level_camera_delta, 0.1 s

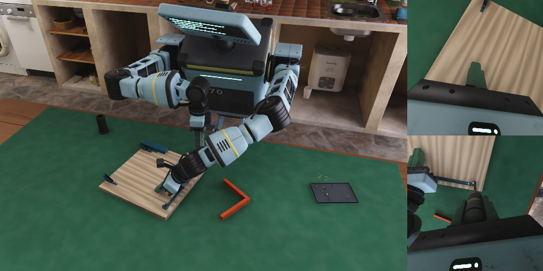R -27 729 939, -1 100 0, 10 0 99, 35. L -176 859 810, -65 74 19, 28 0 96, 0. Base. Camera 889, -1 60 80, 100 1 0

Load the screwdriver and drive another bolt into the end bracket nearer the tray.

R499500500500500500490 L500504500500500499501
